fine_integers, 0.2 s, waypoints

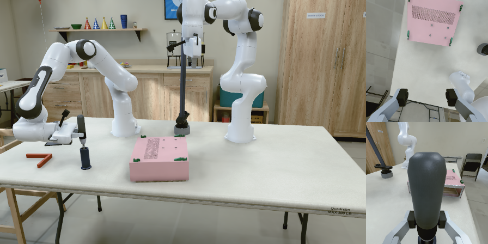R 558 -369 175, -33 94 -9, 94 33 0, 32. L 478 132 482, 1 -2 -100, -94 -34 0, 60. Camera 1748 316 617, -94 -17 -29, -17 99 -1
55837,-36872,17493,-10067,-14257,-9265,3220,47836,13201,48231,25619,-17950,245,6020

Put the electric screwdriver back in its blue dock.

55893,-36736,14966,-10049,-14249,-9147,138,47847,13134,48226,25760,-17784,260,6020
